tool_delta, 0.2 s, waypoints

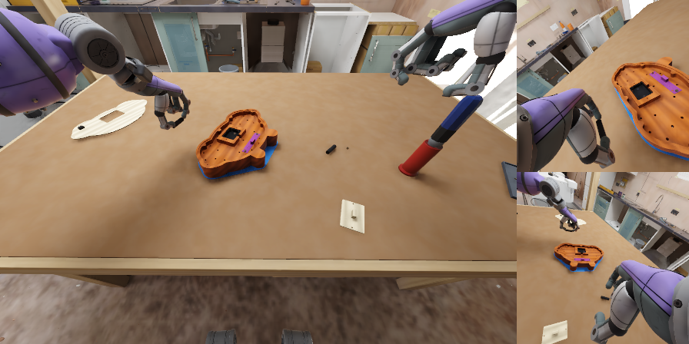R 254 130 273, -11 97 -20, -53 11 84, 31, tips 15 16 108, 16 79 108, 7 44 74, -10 40 66. L -221 288 421, 1 100 -9, -31 -8 -95, 22, tips 17 -21 107, 17 -72 108, 6 -44 66, -11 -42 59. Base. Head 0 50. Camera 1145, 0 77 64, 100 0 0

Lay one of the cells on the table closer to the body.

R483491487494487491500t499500500i500500500m500500500r500500500 L489497513508495509485t500496498i501505498m500500501r500500500 B500500500
